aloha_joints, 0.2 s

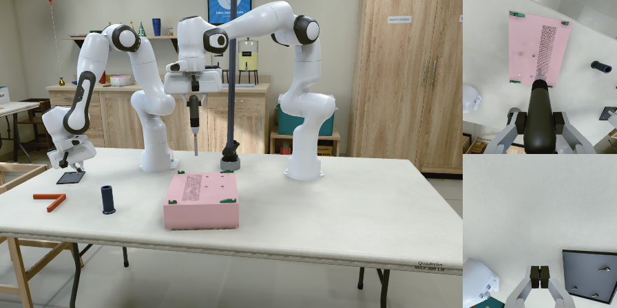R joints -30 10 -17 150 16 38 -69, 316 -623 74, -11 29 -95, 12 -95 -30, 2. L joints 31 3 13 104 -2 72 65, 478 -41 405, 2 2 -100, 35 -94 -1, 32. Camera 1748 316 617, -94 -17 -29, -17 99 -1
[0.549, 0.052, 0.228, 1.819, -0.036, 1.263, 1.142, 0.40, -0.518, 0.181, -0.293, 2.620, 0.283, 0.663, -1.201, 0.02]

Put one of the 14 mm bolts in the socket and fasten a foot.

[0.549, 0.051, 0.228, 1.817, -0.035, 1.265, 1.141, 0.00, -0.464, 0.169, -0.251, 2.582, 0.332, 0.797, -1.033, 0.00]
